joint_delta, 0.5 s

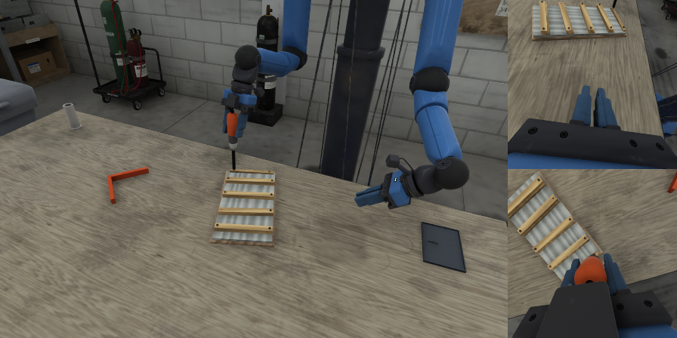R joints 7 -9 119 -1 -88 0, 449 -263 169, 36 -7 -93, -13 -99 2, 39. L joints 16 15 64 49 -95 71, 498 159 85, 0 -77 -63, -100 0 0, 12. Torso joints 762. Base. Camera 1239 183 665, -74 -35 -58, -43 90 1

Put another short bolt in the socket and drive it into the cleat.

R499500493498506501463 L499501499500500501500 B500500500
